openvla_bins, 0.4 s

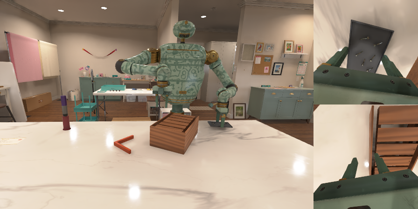R 31 6 995, -2 97 23, 97 8 -23, 48. L 450 133 1127, -3 97 23, 9 -22 97, 96. Base. Camera 417, 2 -97 -23

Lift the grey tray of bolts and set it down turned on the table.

128 128 128 128 128 128 111 128 134 148 129 96 121 198 128 128 128
